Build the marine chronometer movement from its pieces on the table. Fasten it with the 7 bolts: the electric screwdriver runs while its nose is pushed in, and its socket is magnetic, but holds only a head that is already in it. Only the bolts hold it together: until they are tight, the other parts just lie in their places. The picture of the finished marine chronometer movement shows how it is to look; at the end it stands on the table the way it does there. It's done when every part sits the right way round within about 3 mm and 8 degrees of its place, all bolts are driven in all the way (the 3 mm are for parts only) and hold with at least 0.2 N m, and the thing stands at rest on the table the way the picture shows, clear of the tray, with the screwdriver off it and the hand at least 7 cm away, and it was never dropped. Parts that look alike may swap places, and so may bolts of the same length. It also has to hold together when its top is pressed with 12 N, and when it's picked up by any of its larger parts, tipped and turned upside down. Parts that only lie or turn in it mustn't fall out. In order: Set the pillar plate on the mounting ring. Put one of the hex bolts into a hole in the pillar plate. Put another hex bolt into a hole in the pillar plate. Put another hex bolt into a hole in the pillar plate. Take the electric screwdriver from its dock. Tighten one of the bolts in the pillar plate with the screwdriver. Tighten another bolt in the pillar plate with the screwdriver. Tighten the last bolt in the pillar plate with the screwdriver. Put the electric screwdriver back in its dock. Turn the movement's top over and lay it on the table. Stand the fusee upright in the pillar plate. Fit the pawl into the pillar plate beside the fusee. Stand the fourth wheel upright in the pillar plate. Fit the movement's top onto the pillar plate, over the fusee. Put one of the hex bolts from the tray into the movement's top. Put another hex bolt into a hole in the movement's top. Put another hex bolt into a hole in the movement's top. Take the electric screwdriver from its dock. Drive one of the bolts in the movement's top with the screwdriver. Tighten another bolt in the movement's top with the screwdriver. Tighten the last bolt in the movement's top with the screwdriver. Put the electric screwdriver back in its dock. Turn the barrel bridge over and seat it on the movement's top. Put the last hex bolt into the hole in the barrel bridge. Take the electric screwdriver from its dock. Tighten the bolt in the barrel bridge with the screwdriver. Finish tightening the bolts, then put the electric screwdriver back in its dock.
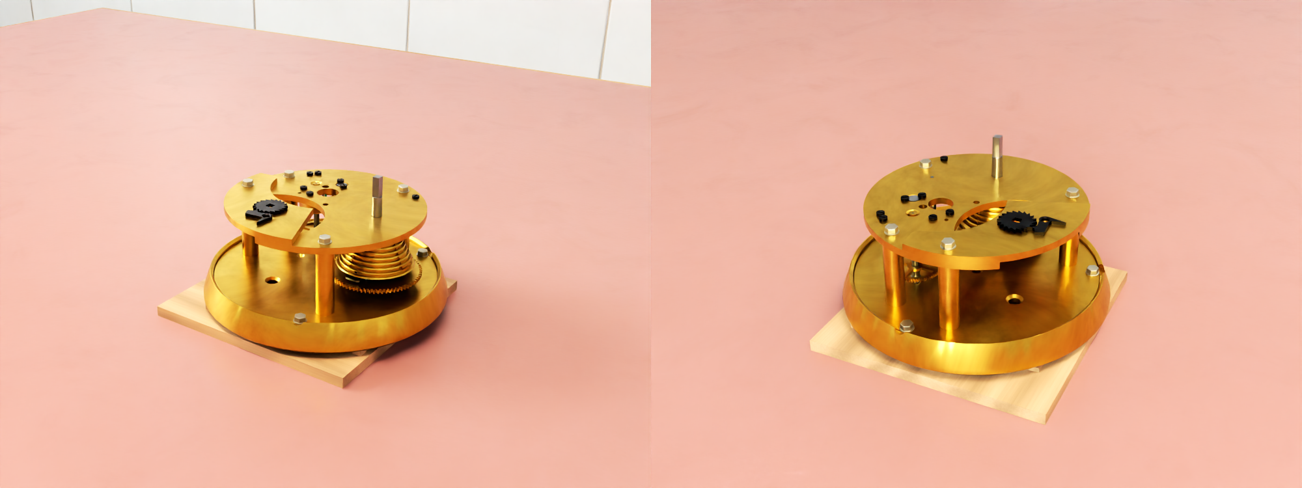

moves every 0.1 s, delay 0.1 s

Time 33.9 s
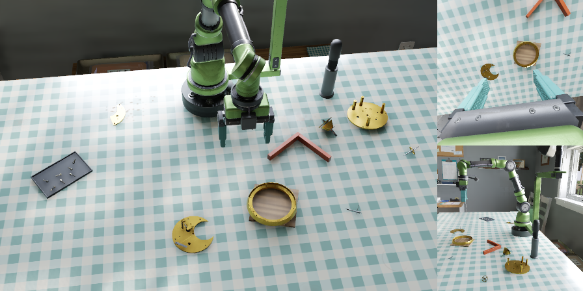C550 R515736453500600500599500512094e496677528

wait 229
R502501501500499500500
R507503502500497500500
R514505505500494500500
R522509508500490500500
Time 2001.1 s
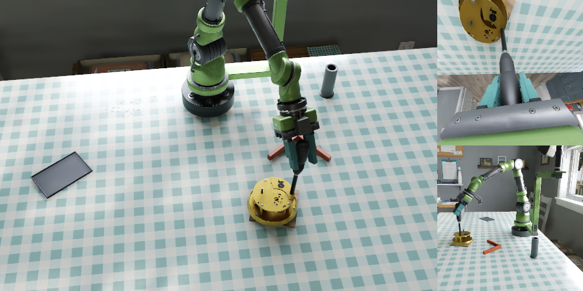C550 R551751446523582447591500541039e502675539

hold
R500504500
hold
hold
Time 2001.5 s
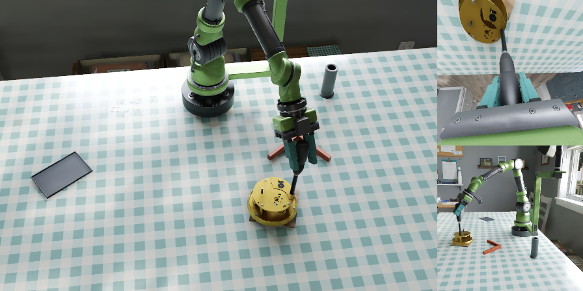C550 R551752446523582447592500540039e502675539

hold
hold
hold
hold
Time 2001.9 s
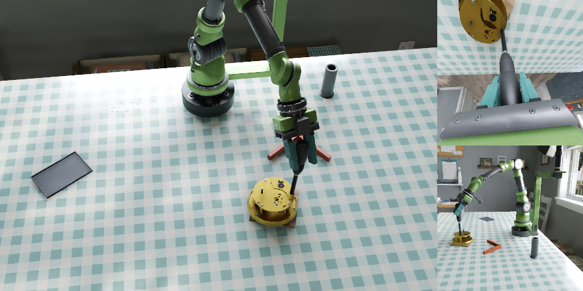C550 R551752446523582447592500540039e502675539

hold
hold
hold
hold
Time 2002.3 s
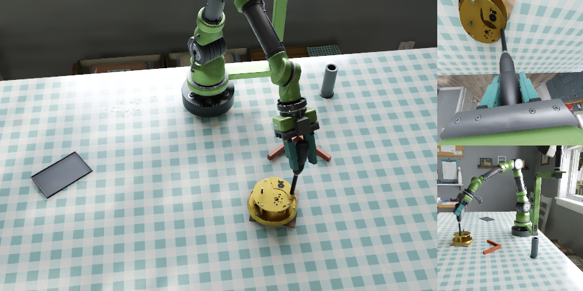C550 R551752446523582447592500540039e502675539

hold
hold
hold
hold
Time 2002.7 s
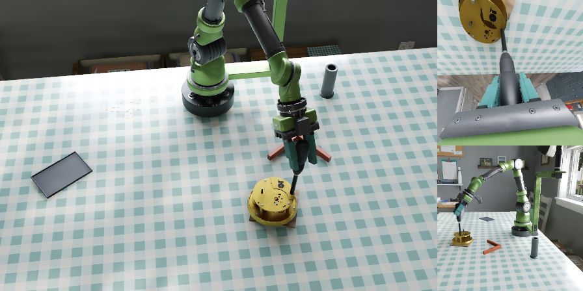C550 R551751446523582447592500540039e502675539

hold
hold
hold
hold
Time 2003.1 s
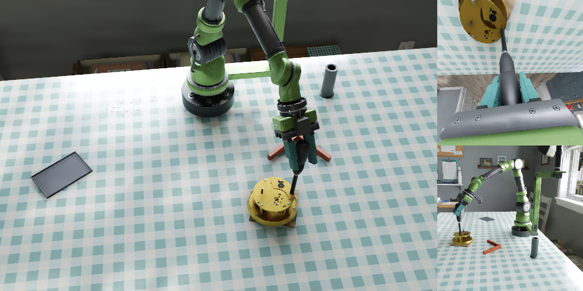C550 R551751446523582447592500540039e502675539

hold
hold
hold
hold
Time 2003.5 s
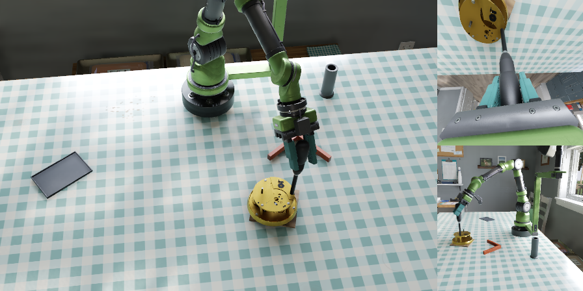C550 R551751446523582447592500540039e502675539

hold
hold
hold
hold
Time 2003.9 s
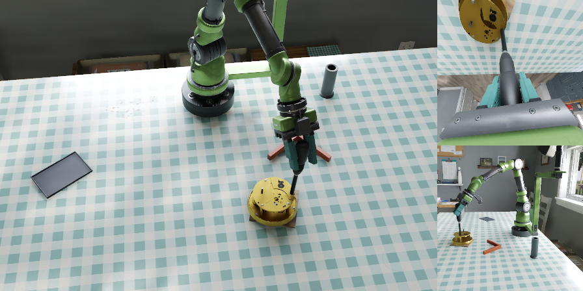C550 R551751446523582447592500540039e502675539

hold
hold
hold
hold
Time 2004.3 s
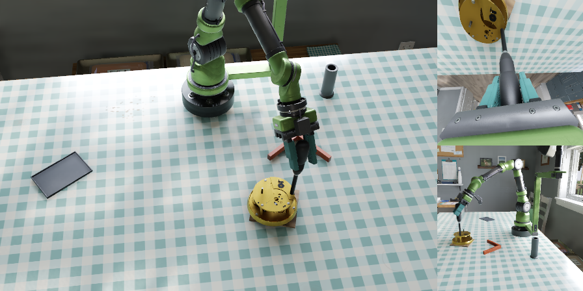C550 R551751446523582447592500540039e502675539

hold
hold
hold
hold
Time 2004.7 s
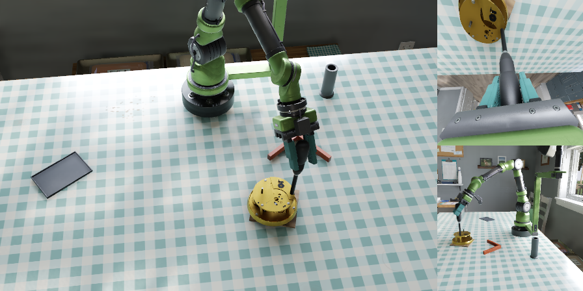C550 R551751446523582447592500540039e502675539

hold
hold
hold
hold
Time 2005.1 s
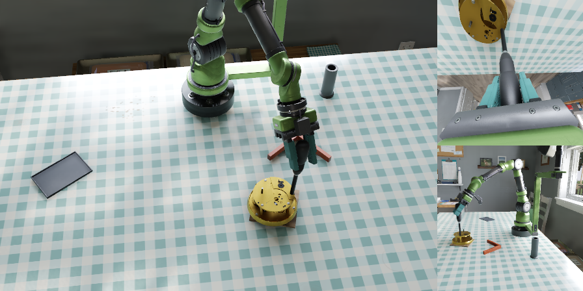C550 R551751446523582447592500540039e502675539

hold
hold
hold
hold
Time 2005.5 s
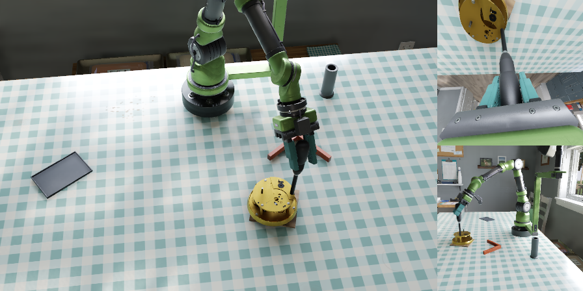C550 R551751446523582447592500540039e502675539

hold
hold
hold
hold
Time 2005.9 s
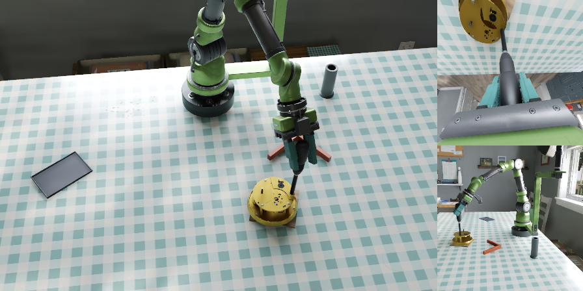C550 R551751446523582447592500540039e502675539

hold
hold
hold
hold
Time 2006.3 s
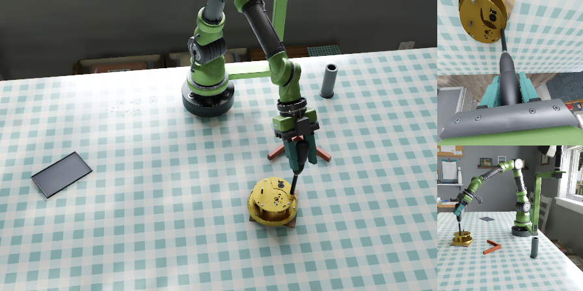C550 R551751446523582447592500540039e502675539

hold
hold
hold
hold
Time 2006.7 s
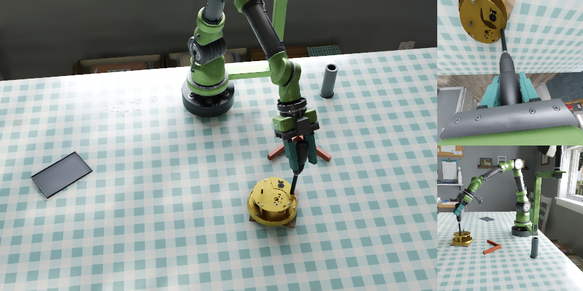C550 R551751446523582447592500540039e502675539

hold
hold
hold
hold
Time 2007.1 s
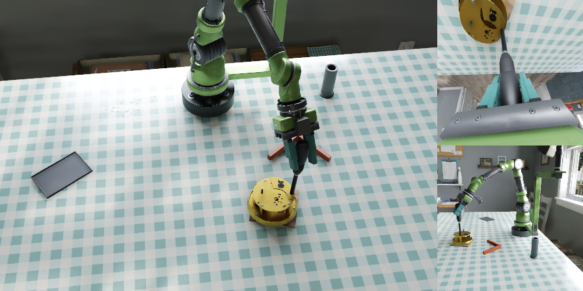C550 R551751446523582447592500540039e502675539

hold
hold
hold
hold
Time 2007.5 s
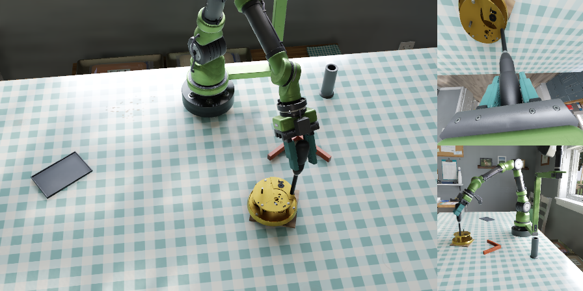C550 R551751446523582447592500540039e502675539

hold
hold
hold
hold
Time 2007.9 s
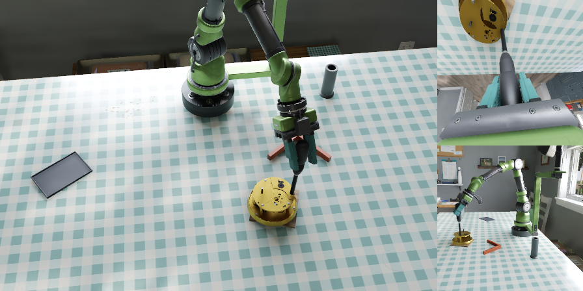C550 R551751446523582447592500540039e502675539

hold
hold
R500503500
R500502500
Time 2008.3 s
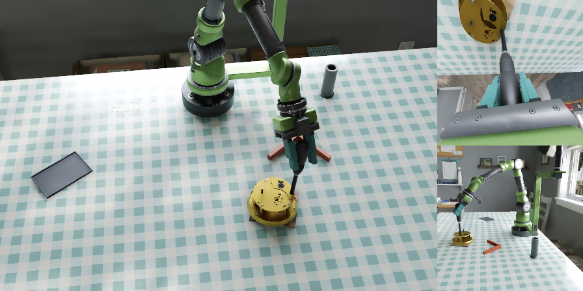C550 R551751446523582447592500540039e502675539

R500500500
R500500501
R501500501
R501499501
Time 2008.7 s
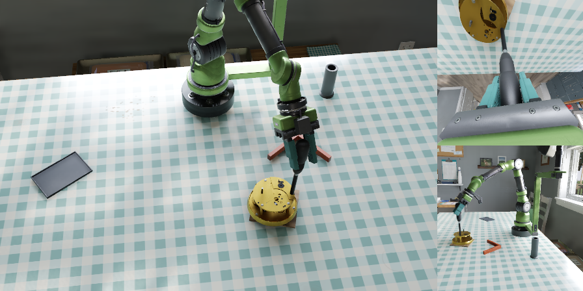C550 R551751446523581447592500539039e502675539

hold
R500499500
hold
hold
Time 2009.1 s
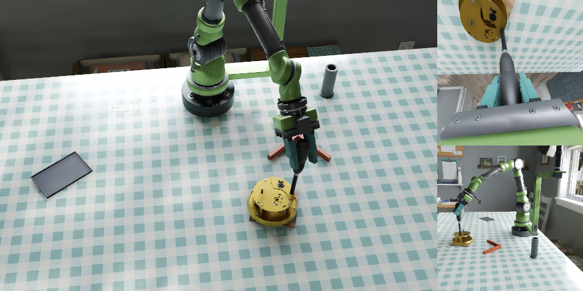C550 R551751446523582447592500539039e502675539

hold
hold
hold
hold
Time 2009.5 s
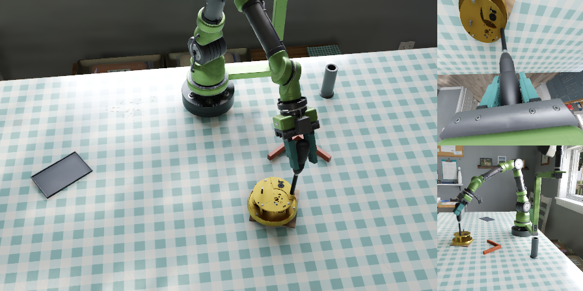C550 R551751446523582447592500539039e502675539

hold
hold
hold
hold
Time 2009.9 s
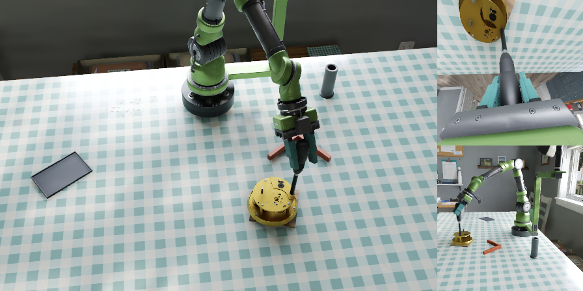C550 R551751446523582447592500539039e502675539

hold
hold
hold
hold
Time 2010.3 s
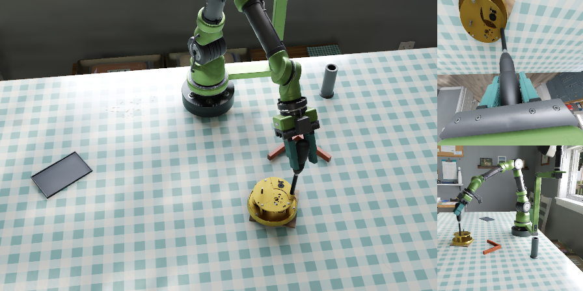C550 R551751446523582447592500539039e502675539

hold
hold
hold
R500497500
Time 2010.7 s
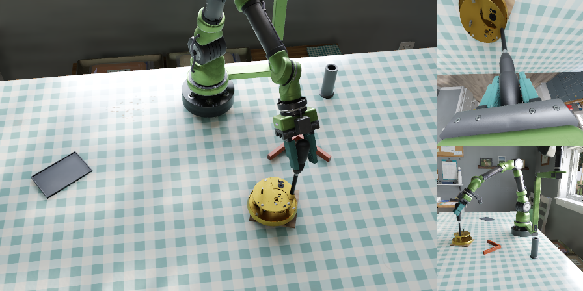C550 R551751446523582447592500539039e502675539

hold
hold
hold
hold
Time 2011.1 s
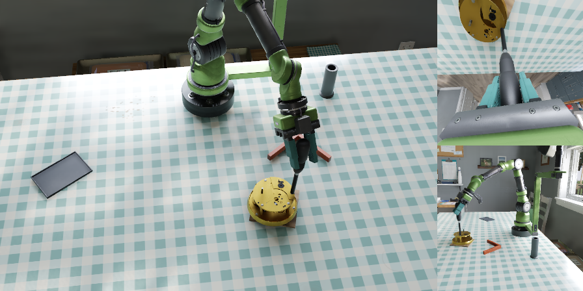C550 R551750446523582447592500539039e502675539

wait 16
R500498501
R500497501
R500497500
hold
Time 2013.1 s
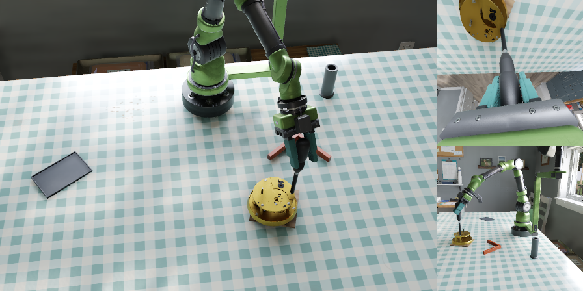C550 R551750446523582447592500539039e501674539

hold
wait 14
R501498500
hold
hold
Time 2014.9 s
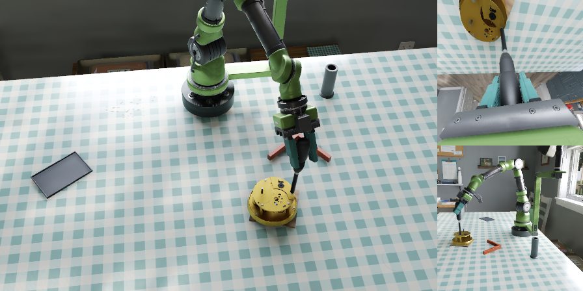C550 R551749446523582447592500539039e501674539

hold
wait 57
R500497499
R499495498
R497495493
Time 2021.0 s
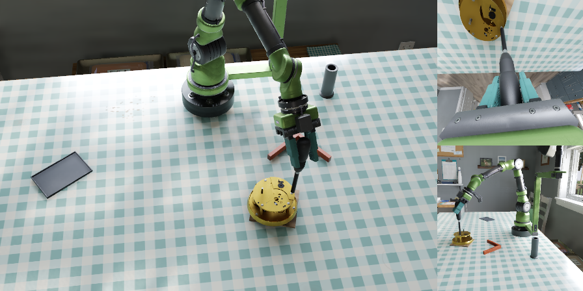C550 R551748446523582447592500539039e501675539

R495495486
R494499484
R494503486
R496506491
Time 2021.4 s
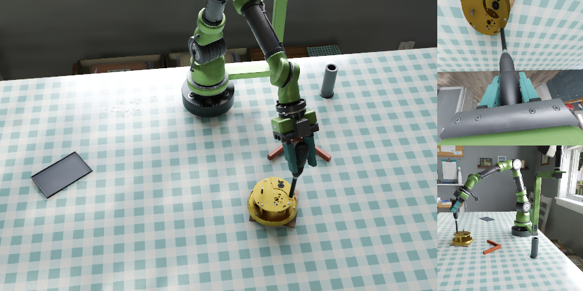C550 R549748440523582447592500539039e502675537

R498507496
R499507499
R500505500
R500503501
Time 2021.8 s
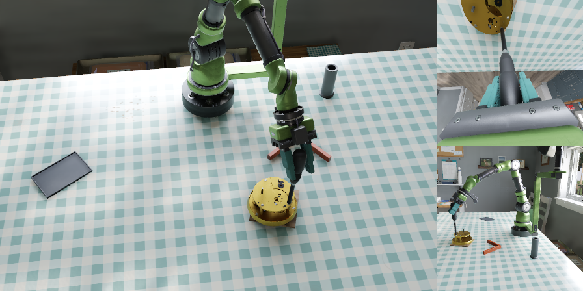C550 R548751438523582447592500539039e503676534

R500502501
R500504500
R500505500
R500505500
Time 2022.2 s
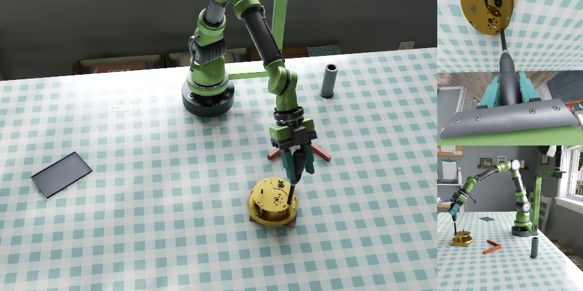C550 R548751438523582447592500539039e503676534

R500506500
R500506500
R500506501
R500506500500500499490
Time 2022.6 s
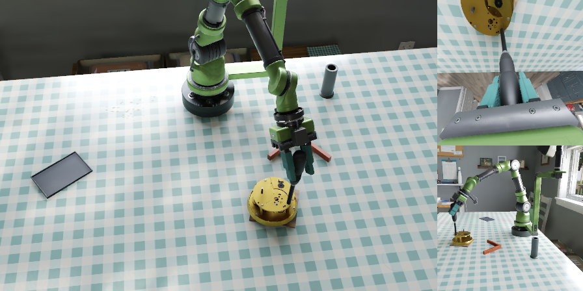C550 R548752438523582447592500540039e503676534

R500505501500500500490
R500504500500500500490
R500504500500501500490
hold
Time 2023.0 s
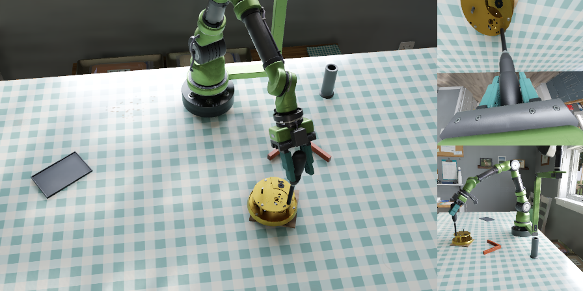C550 R548752438523582447592500540039e503676534

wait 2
R500503500
R500501500
R500500500
R500500500
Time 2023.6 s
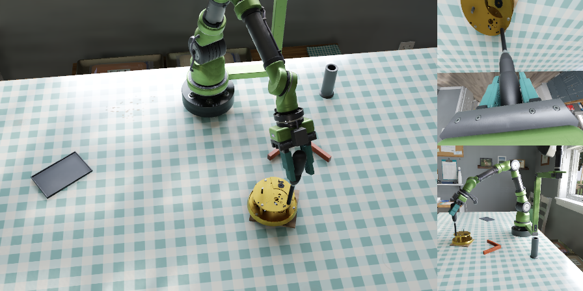C550 R548752438523582447592500540039e503676534

R500499500
R500500500
R500501500
R500502500
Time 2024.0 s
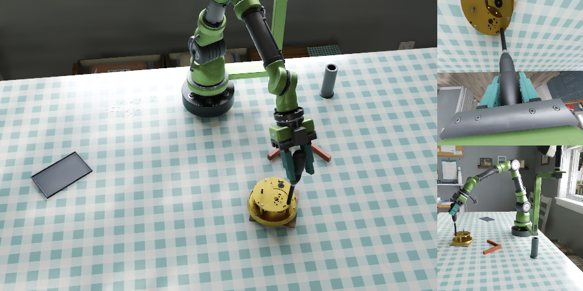C550 R548752438523582447592500540039e503676534

R500503500
R500504500
R500505500
R500505500
R500505500
hold
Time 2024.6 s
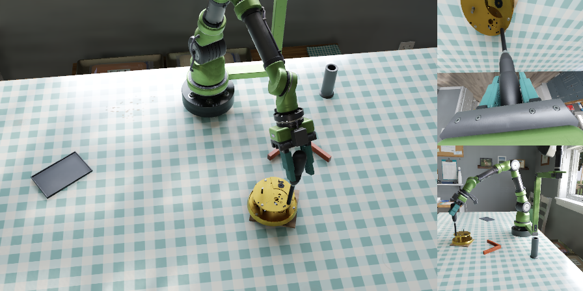C550 R548752438523582447591501540039e503676534

hold
hold
hold
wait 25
R499501500
